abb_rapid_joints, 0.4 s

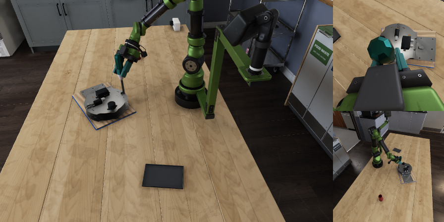R joints 29 -3 4 135 45 57 -127, 344 -4 182, 49 49 -72, 71 -71 -1, 38. Camera 250 957 765, -9 -75 -65, -99 13 0
MoveAbsJ [29.4,-2.5,4.1,134.7,44.9,57.4,-127.3], vmax, fine, tool0;
g_MoveTo 37.7;

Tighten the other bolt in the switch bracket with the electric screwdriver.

MoveAbsJ [29.2,-2.1,4.2,135.2,45.4,56.3,-127.7], vmax, fine, tool0;
g_MoveTo 27.9;
